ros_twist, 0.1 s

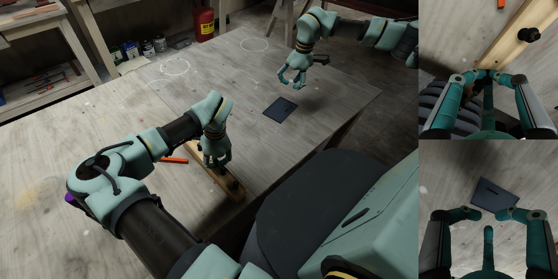R 511 -432 127, 0 0 -100, -10 100 0, 28, tips 0 -21 133, 19 11 132, -19 11 132. L 439 29 83, 0 0 -100, 94 -35 0, 7, tips 0 10 146, 11 -6 147, -10 -6 147. Base. Camera 151 245 661, 51 -35 -78, -61 -79 -5

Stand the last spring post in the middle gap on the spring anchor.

right_twist: {linear: {x: 0.000, y: 0.000, z: 0.000}, angular: {x: 0.00, y: 0.00, z: 0.00}}
right_gripper: {position: 0.028}
right_thumb: {thumb_x: 0.000, thumb_y: 0.000, thumb_z: 0.000}
right_index: {index_x: 0.000, index_y: 0.000, index_z: 0.000}
right_middle: {middle_x: 0.000, middle_y: 0.000, middle_z: 0.000}
left_twist: {linear: {x: 0.000, y: 0.000, z: 0.000}, angular: {x: 0.00, y: 0.00, z: 0.00}}
left_gripper: {position: 0.000}
left_thumb: {thumb_x: 0.000, thumb_y: 0.000, thumb_z: 0.000}
left_index: {index_x: 0.000, index_y: 0.000, index_z: 0.000}
left_middle: {middle_x: 0.000, middle_y: 0.000, middle_z: 0.000}
cmd_vel: {linear: {x: 0.000, y: 0.000}, angular: {z: 0.00}}
